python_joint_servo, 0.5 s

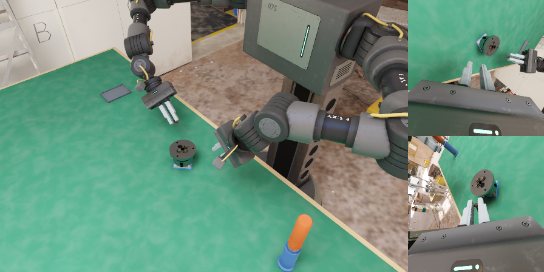R joints 81 51 -106 110 -23 18 -83, 480 -135 123, 1 83 -56, 80 -34 -49, 11. L joints 95 41 -100 114 -49 11 -14, 487 115 178, 0 -57 -82, 0 -82 57, 18. Torso joints 697. Base. Camera 885 548 827, -44 -56 -71, -78 62 0
right.servo_j([1.421, 0.893, -1.853, 1.914, -0.401, 0.313, -1.453])
right.gripper.move(0.011)
left.servo_j([1.660, 0.710, -1.746, 1.986, -0.848, 0.185, -0.240])
left.gripper.move(0.018)
torso.move(0.697)
base.move(0.000, 0.000, 0.000)

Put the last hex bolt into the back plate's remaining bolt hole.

right.servo_j([1.343, 0.783, -1.876, 1.867, -0.194, 0.331, -2.077])
right.gripper.move(0.000)
left.servo_j([1.660, 0.709, -1.746, 1.987, -0.848, 0.183, -0.239])
